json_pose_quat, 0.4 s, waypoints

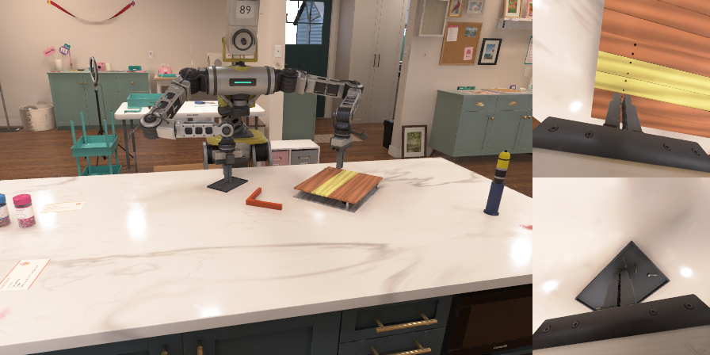R 316 -100 15, 0 0 -100, -21 98 0, 2. L 391 355 72, 0 0 -100, 69 -73 0, 6. Base. Camera 1789 -300 559, -91 22 -34, 23 97 2
{"right": {"position": [0.316, -0.100, 0.015], "rotation": [0.001, -0.105, 0.995, 0.002], "gripper": 0.002}, "left": {"position": [0.391, 0.355, 0.072], "rotation": [0.002, 0.929, 0.369, 0.000], "gripper": 0.006}, "base": [0.000, 0.000, 0.000]}

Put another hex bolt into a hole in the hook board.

{"right": {"position": [0.317, -0.100, 0.014], "rotation": [0.002, -0.104, 0.995, 0.002], "gripper": 0.000}, "left": {"position": [0.392, 0.351, 0.068], "gripper": 0.000}}
